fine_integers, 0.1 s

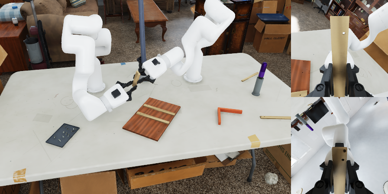R 355 -133 165, -41 88 26, -68 -48 55, 24. L 374 -91 224, 40 -88 -26, -68 -48 56, 23. Camera 1471 -266 861, -81 15 -56, 18 98 0
35520,-13313,16503,-10900,13022,21323,2355,37407,-9145,22403,18780,-5033,9540,2337

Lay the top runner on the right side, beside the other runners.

35541,-13303,16478,-10905,13038,21304,3999,37388,-9157,22430,18746,-4985,9511,16
